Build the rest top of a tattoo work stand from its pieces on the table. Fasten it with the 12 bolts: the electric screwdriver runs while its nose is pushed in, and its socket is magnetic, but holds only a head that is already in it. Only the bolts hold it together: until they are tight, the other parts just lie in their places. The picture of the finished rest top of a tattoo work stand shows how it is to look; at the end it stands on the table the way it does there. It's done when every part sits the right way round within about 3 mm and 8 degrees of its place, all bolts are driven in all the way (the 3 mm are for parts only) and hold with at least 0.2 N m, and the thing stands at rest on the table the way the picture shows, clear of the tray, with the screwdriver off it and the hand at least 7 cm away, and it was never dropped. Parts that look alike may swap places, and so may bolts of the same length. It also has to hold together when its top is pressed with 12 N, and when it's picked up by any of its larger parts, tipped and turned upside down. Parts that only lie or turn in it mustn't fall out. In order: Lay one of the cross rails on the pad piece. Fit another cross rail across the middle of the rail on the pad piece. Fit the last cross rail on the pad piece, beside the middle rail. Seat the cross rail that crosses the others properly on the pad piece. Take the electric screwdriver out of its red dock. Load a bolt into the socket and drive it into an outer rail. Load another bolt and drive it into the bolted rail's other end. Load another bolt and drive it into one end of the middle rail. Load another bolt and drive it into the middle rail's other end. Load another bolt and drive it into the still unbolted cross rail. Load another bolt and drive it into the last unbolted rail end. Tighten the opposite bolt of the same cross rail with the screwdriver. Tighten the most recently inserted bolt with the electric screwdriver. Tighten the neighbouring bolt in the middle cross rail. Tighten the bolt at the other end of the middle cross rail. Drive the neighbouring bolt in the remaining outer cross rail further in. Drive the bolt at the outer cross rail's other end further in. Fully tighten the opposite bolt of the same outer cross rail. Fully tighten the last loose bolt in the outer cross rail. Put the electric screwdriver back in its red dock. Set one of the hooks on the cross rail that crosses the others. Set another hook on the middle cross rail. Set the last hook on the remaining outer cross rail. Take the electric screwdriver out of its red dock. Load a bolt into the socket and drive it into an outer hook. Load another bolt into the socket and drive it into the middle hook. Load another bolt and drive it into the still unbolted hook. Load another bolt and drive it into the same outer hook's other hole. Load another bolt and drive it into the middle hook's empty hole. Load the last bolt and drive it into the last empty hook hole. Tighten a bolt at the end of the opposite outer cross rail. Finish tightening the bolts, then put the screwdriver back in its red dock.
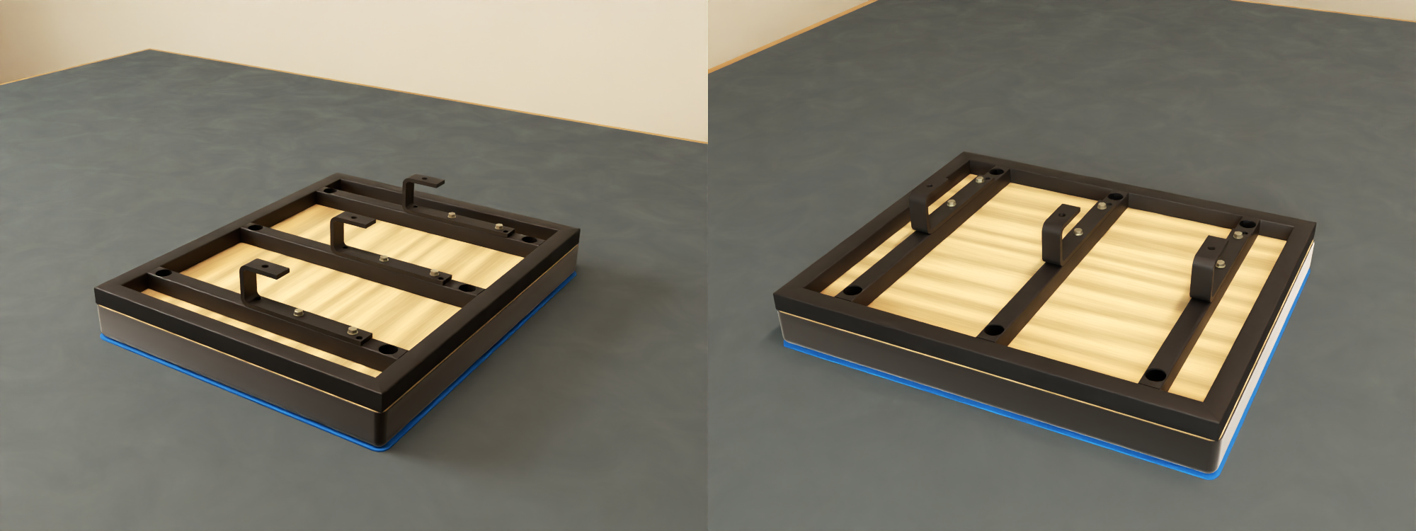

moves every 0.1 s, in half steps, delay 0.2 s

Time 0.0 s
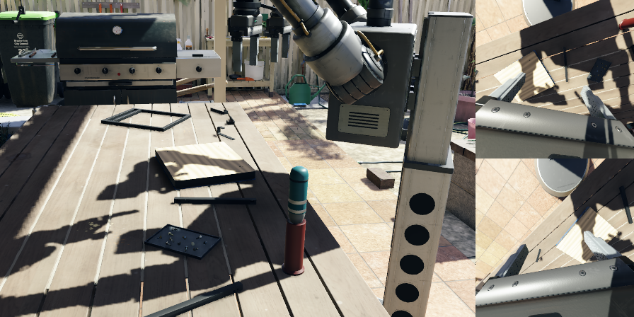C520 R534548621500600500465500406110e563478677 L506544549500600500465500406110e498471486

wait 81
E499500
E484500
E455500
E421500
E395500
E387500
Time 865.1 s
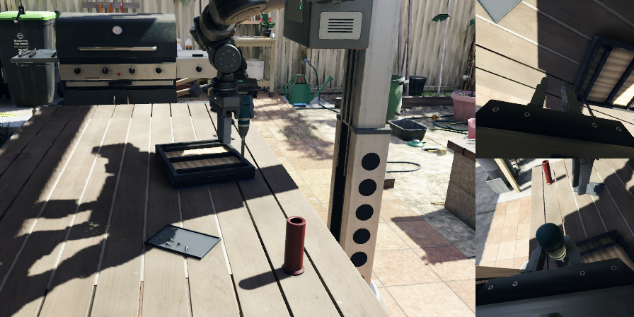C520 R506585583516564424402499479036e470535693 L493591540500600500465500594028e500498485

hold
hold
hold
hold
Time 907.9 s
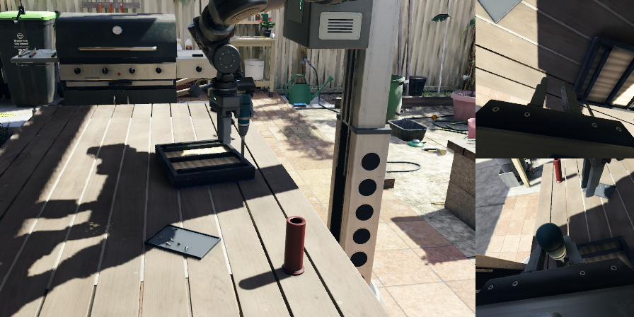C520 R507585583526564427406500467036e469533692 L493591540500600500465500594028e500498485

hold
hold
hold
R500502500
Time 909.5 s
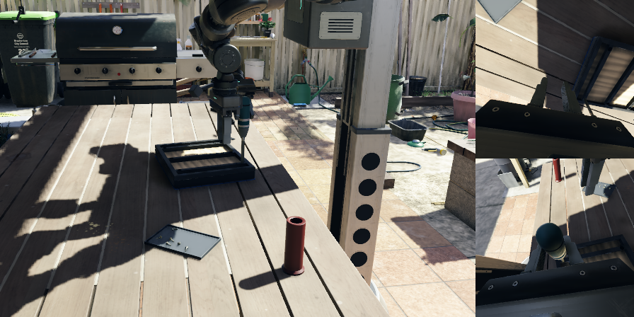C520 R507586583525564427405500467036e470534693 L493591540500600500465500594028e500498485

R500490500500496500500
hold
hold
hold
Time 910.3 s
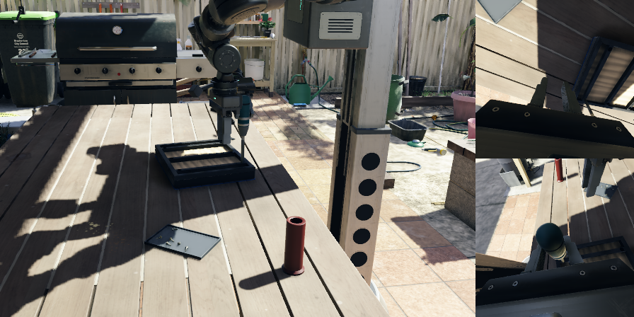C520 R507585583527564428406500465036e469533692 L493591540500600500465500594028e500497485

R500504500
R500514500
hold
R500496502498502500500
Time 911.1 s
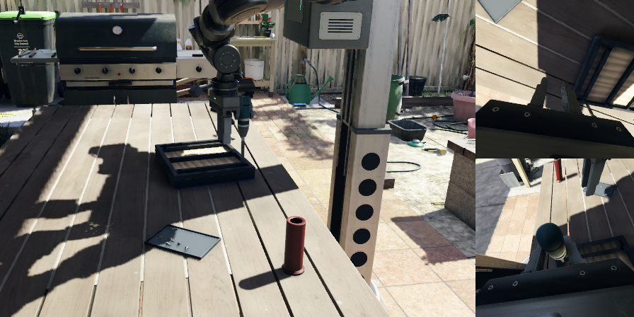C520 R506585583526564427406500466036e469533692 L493591540500600500465500594028e500498485

hold
hold
R500500500
hold
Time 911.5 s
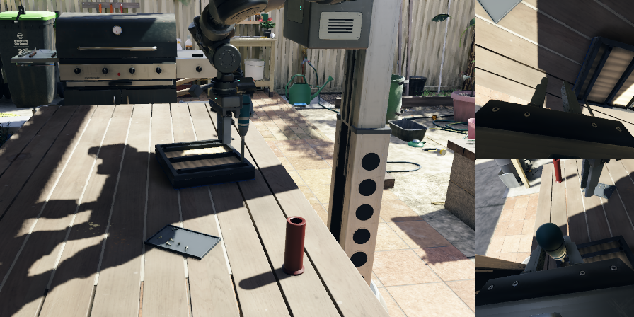C520 R507585583526564427406500467036e469533693 L493591540500600500465500594028e500497485

R502506500
R502516500
R500514500500502500500
R500496500
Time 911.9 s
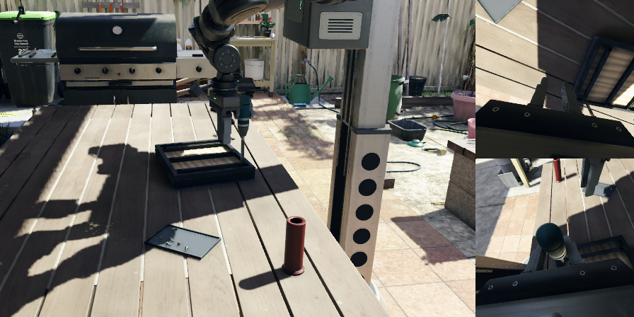C520 R507586583526564427406500467036e470534692 L493591540500600500465500594028e500497485

R500498500500500500500
hold
hold
hold
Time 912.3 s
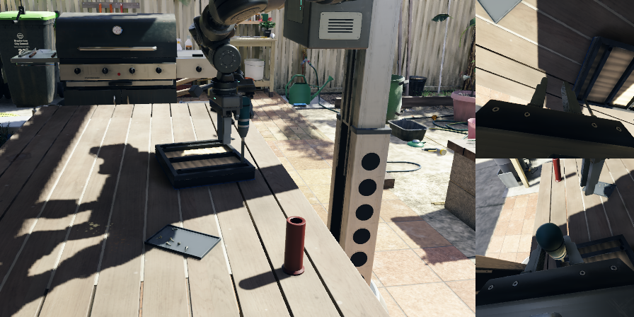C520 R506586583526564428406500467036e469534692 L493591540500600500465500594028e500498485

hold
hold
hold
hold
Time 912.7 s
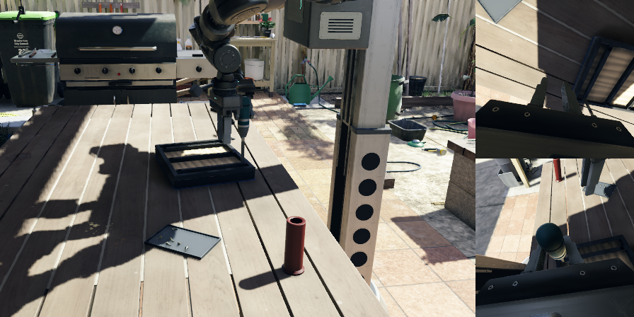C520 R507586583525564427406500467036e470534693 L493591540500600500465500594028e500498485

R500500500
R500488500500498500500
R500480500500496500500
R500478500500496500500
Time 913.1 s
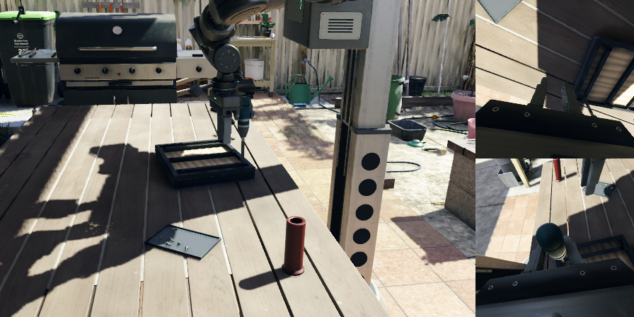C520 R507586583526564427406500467036e470534693 L493591540500600500465500594028e500498485

hold
hold
hold
hold
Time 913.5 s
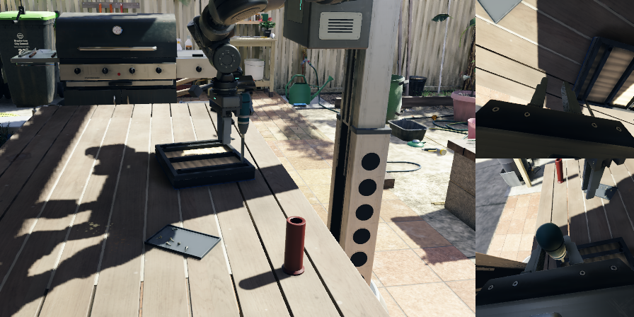C520 R507584583527564428406500465036e468532692 L493591540500600500465500594028e500497485

hold
hold
R500500500500498500500
R502506500500492500500
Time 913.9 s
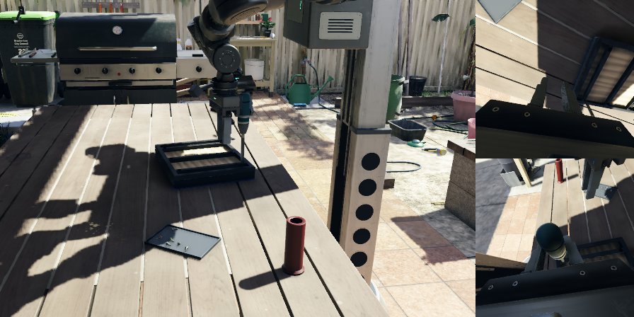C520 R506584583527564428406500465036e468532692 L493591540500600500465500594028e500497485

R502508502500486500500
R502506502
hold
hold
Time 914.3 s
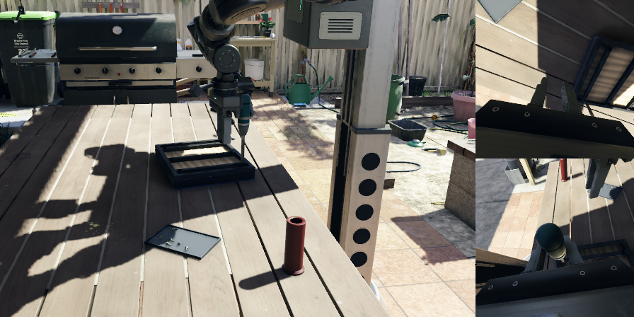C520 R507585583532564430409500459036e468531691 L493591540500600500465500594028e500497485

hold
hold
R500500500
R500510500
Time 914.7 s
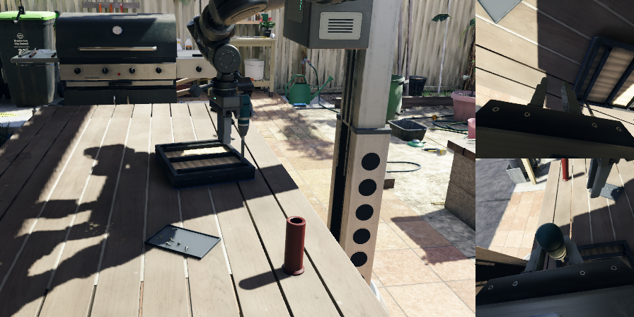C520 R507585583532564430409500459036e468531691 L493591540500600500465500594028e500498485

R500520502
R500508502
R500490500498502500500
R500486500500504500500
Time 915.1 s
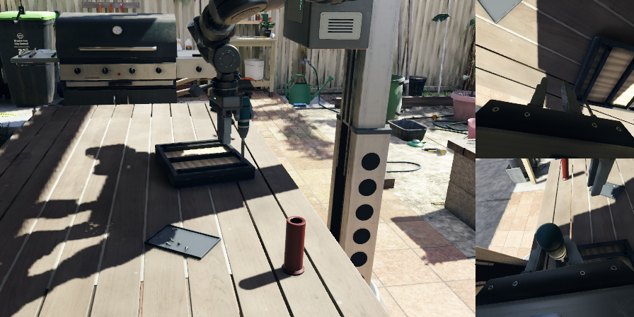C520 R507587583532564430409500459036e468532691 L493591540500600500465500594028e500497485

R500490498500504500500
hold
hold
hold
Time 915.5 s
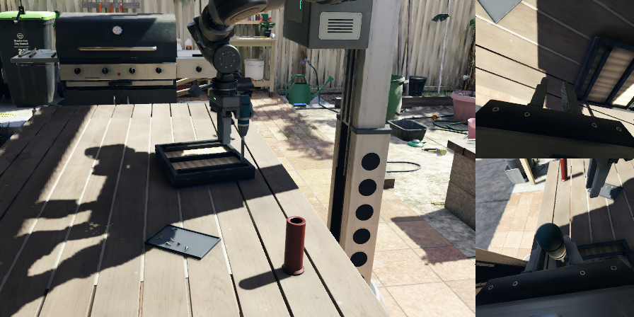C520 R507585583530564430408500460036e468532691 L493591540500600500465500594028e500497485

hold
hold
hold
R500508500
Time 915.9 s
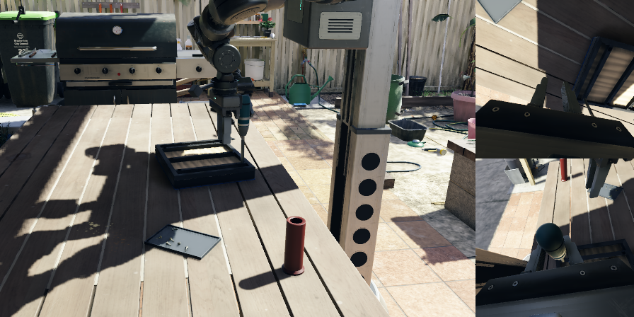C520 R507585583530564429408500460036e468532691 L493591540500600500465500594028e500497485

R500520500
R500512500498502500500
R500492500
R500486500498504500500
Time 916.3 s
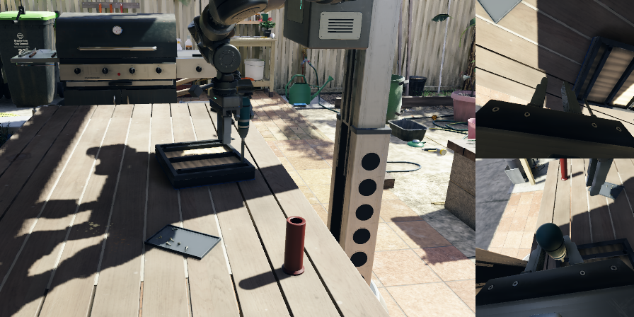C520 R507587583531564429408500460036e469533691 L493591540500600500465500594028e500497485

R500502500500498500500
R500504500
R500502500498498500500
hold
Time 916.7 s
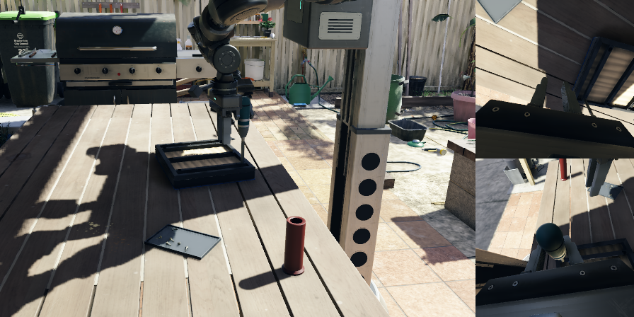C520 R507586583531564430409500460036e469532691 L493591540500600500465500594028e500497485

hold
hold
R500498500
R500492500500498500500
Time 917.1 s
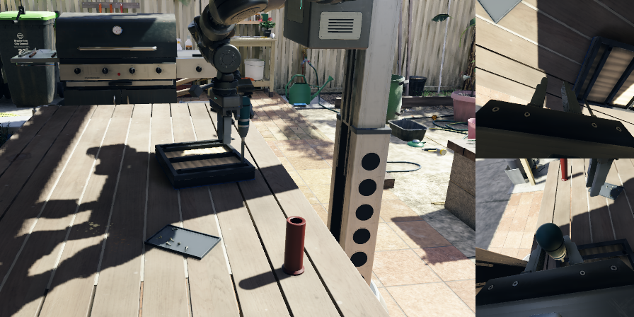C520 R507586583531564429408500460036e469533691 L493591540500600500465500594028e500498485

R500490500
hold
R502496500
hold
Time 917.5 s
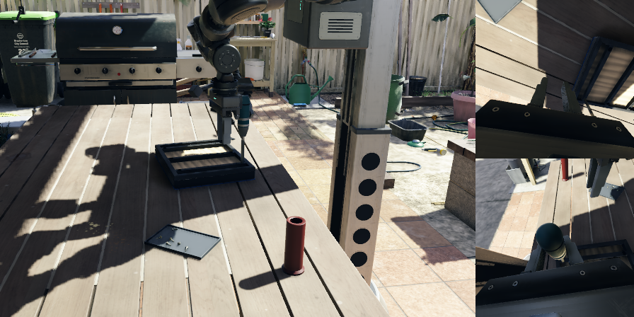C520 R507585583532564430409500459036e468532691 L493591540500600500465500594028e500497485

hold
hold
hold
hold
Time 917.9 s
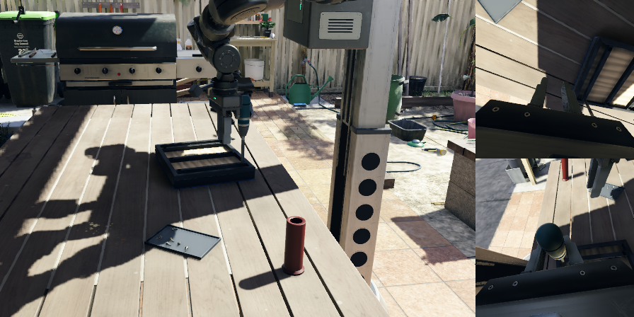C520 R507585583531564430409500459036e468532691 L493591540500600500465500594028e500497485

R500508502
R500516502
R500506500498502500500
R500488500
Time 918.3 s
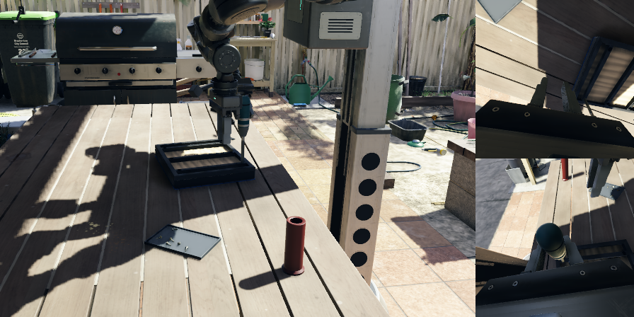C520 R507586583531564430409500459036e468532691 L493591540500600500465500594028e500497485

R500498500500500500500
hold
hold
hold
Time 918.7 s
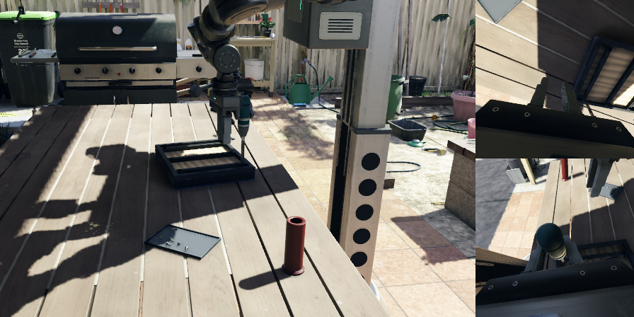C520 R507586583531564430409500459036e469532691 L493591540500600500465500594028e500498485

hold
R500502500
R500500500
R500496500
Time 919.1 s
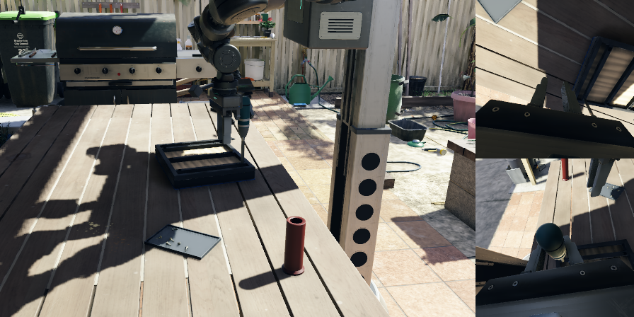C520 R507586583531564430409500459036e469533691 L493591540500600500465500594028e500498485

R500490500500498500500
hold
hold
hold
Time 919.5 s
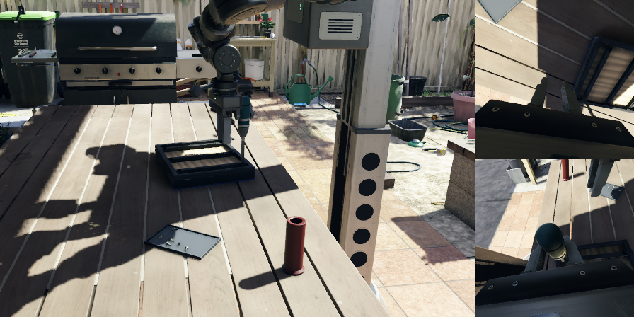C520 R507585583532564430409500458036e468532691 L493591540500600500465500594028e500498485

hold
hold
hold
hold
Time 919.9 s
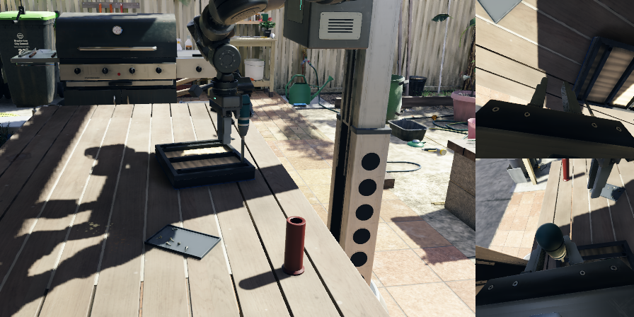C520 R507585583532564430409500458036e468532691 L493591540500600500465500594028e500497485

hold
R500492500
R500488500
R500488500
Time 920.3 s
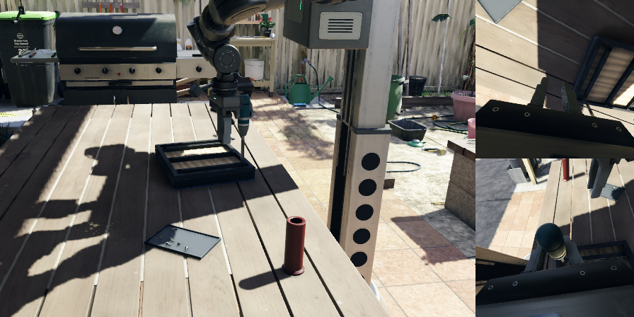C520 R507585583532564430409500458036e468532691 L493591540500600500465500594028e500498485

hold
hold
hold
hold
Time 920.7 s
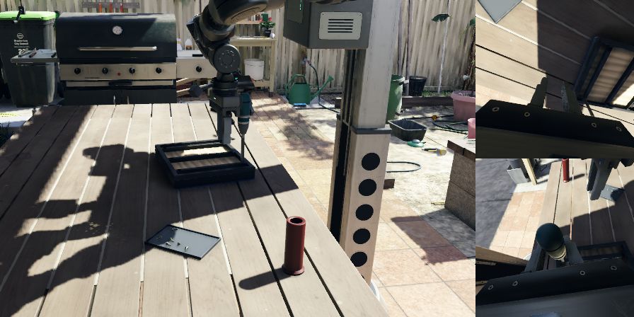C520 R507584583532564430409500458036e468531691 L493591540500600500465500594028e500498485

R500498502
hold
hold
hold
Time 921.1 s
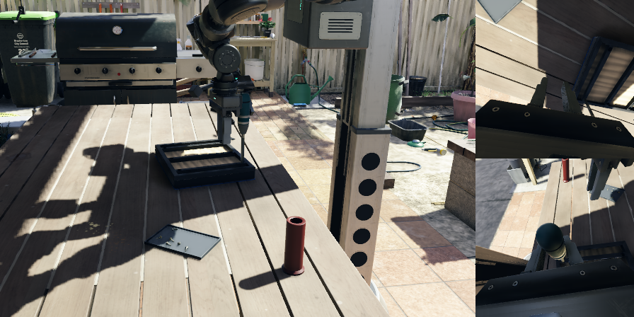C520 R507584583532564430409500458036e468531691 L493591540500600500465500594028e500498485

hold
hold
hold
hold
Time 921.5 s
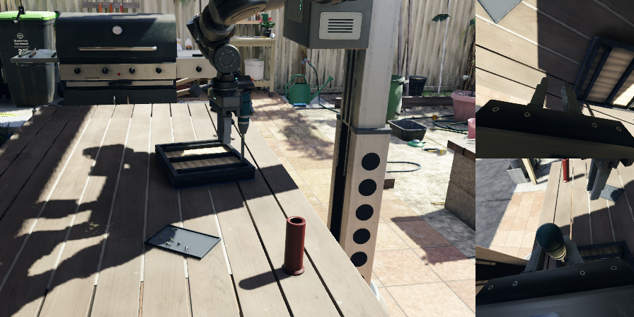C520 R507584583532564430409500458036e468531691 L493591540500600500465500594028e500498485

hold
hold
hold
hold
